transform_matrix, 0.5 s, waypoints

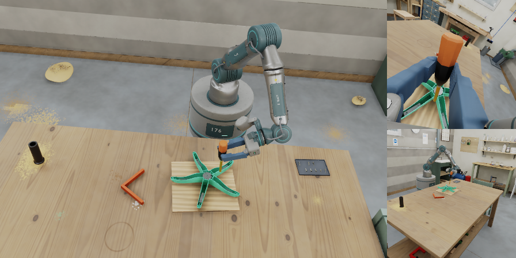R 535 -19 230, 18 -93 -33, -97 -23 12, 31. Base. Camera 1503 -129 1283, -71 -1 -70, -6 100 6
matrix: 0.189 -0.966 0.179 0.535 -0.292 -0.229 -0.929 -0.019 0.938 0.123 -0.325 0.230; gripper: 0.031
base: 0.000 0.000 0.000

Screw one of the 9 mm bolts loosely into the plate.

matrix: 0.043 -0.985 0.164 0.536 -0.240 -0.170 -0.956 -0.068 0.970 0.001 -0.244 0.220; gripper: 0.022
